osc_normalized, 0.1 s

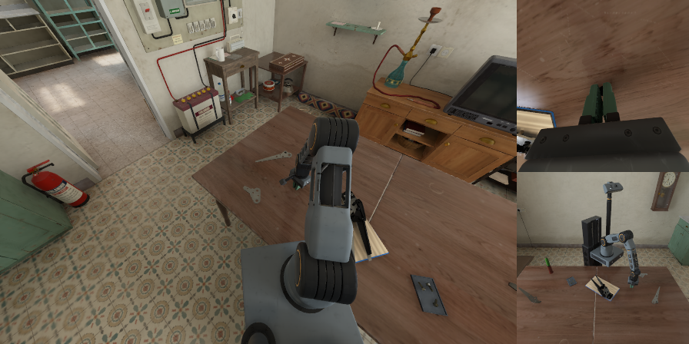R 488 -114 23, -1 0 -100, 88 48 -1, 6. Base. Camera 15 156 779, 61 -8 -78, -13 -99 0

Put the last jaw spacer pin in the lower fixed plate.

[0.000, 0.000, 0.013, 0.000, 0.000, 0.000, 0.91, 0.000, 0.000, 0.000]
